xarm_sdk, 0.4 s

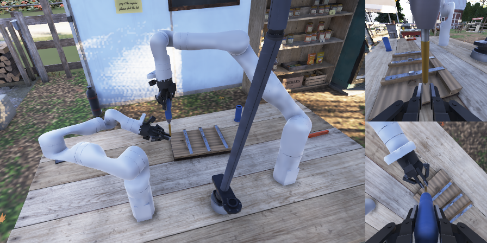R 420 137 1049, 0 -1 -100, 65 -76 1, 32. L 426 159 847, -32 -88 -36, -94 34 0, 14. Camera -545 268 1596, 81 -17 -56, -24 -97 -5
right.set_servo_cartesian([420.0, 137.0, 1048.6, 179.5, 0.2, 40.8])
right.set_gripper_position(317)
left.set_servo_cartesian([426.2, 159.3, 847.4, 179.2, -69.1, -109.3])
left.set_gripper_position(139)

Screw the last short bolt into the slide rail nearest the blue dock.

right.set_servo_cartesian([419.9, 136.9, 1049.3, 179.6, 0.3, 40.8])
right.set_gripper_position(222)
left.set_servo_cartesian([434.0, 180.0, 847.9, 179.3, -69.0, -109.4])
